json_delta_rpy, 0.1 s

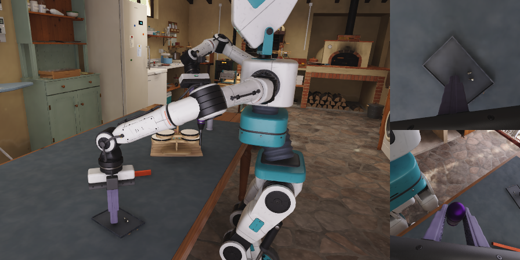R 290 115 1042, -40 46 -79, 75 66 0, 35. L 438 576 782, 0 0 -100, -82 -57 0, 0. Base. Camera -5 1240 1311, 27 -92 -29, -96 -29 4

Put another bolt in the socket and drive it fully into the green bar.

{"right": {"grip": 0.20}, "left": {"position": {"x": 0.9, "y": -1.0, "z": 2.0}, "grip": 0.06}}
